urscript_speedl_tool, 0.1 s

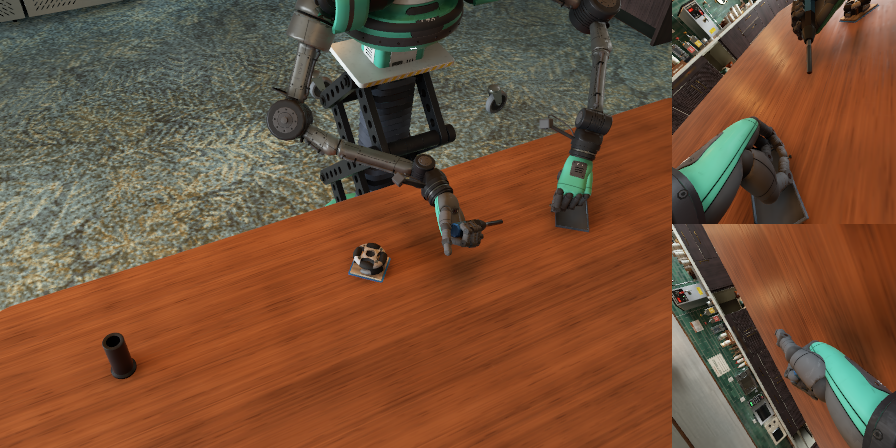R 314 908 901, 63 -42 -65, -9 80 -59, 0, tips 65 95 80, 22 43 76, 5 42 75, -11 39 72, -29 50 76. L 548 1030 1107, -9 100 2, 31 1 95, 0, tips 17 -40 106, 19 -51 108, 6 -45 63, -10 -43 56, -22 -42 51. Base. Camera 1810, 1 70 71, 100 -2 0

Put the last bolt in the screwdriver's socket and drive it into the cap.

speedl(in_tool([0.000, 0.000, 0.000, 0.00, 0.00, 0.00]), a=5) # right
rq_move(255) # right
set_thumb([0.000, 0.000, 0.000]) # right
set_index([0.000, 0.000, 0.000]) # right
set_middle([0.000, 0.000, 0.000]) # right
set_ring([0.000, 0.000, 0.000]) # right
set_little([0.000, 0.000, 0.000]) # right
speedl(in_tool([0.107, -0.079, 0.025, 0.38, 0.50, -1.04]), a=5) # left
rq_move(255) # left
set_thumb([0.000, 0.000, 0.000]) # left
set_index([0.000, 0.000, 0.000]) # left
set_middle([0.000, 0.000, 0.000]) # left
set_ring([0.000, 0.000, 0.000]) # left
set_little([0.000, 0.000, 0.000]) # left
set_base([0.000, 0.000, 0.00])
